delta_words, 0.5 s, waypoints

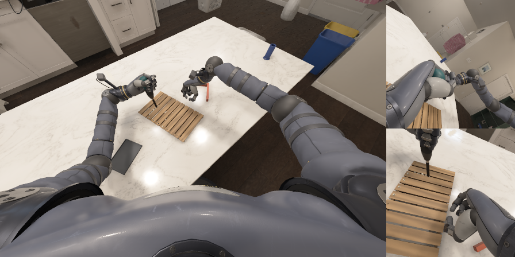R -25 533 451, -13 92 -37, -71 18 68, 4, tips 18 33 107, 18 61 108, 6 44 74, -10 41 66, -21 39 60. L -156 405 434, 94 -12 -31, -31 5 -95, 0, tips 36 -65 102, 20 -37 69, 6 -36 69, -9 -31 65, -21 -29 63. Base. Camera 598, 0 88 47, 100 0 0

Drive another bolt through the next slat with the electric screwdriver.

R away 1 close 1t500500500i501500500m500500500r500500500l500500500 L right 14 up 8 near 9 tipaway 3 tipleft 4t498495497i501492485m500491487r499489487l499489484 B500500500
